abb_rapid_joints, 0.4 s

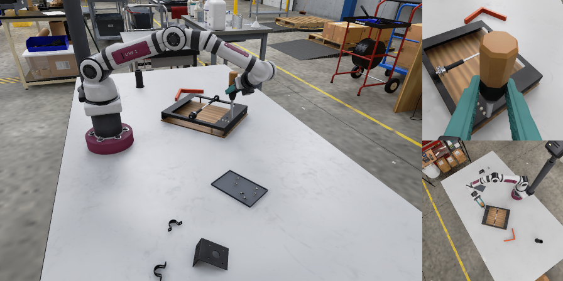R joints 29 63 51 2 124 8, 470 -62 180, -5 83 -56, 100 6 0, 30. Camera 53 -998 575, 29 81 -52, 94 -33 1
MoveAbsJ [28.8,62.5,51.3,2.1,124.4,8.0], vmax, fine, tool0;
g_MoveTo 30.3;

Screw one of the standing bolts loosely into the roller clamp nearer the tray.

MoveAbsJ [28.4,61.4,56.6,4.5,119.6,8.1], vmax, fine, tool0;
g_MoveTo 0.0;
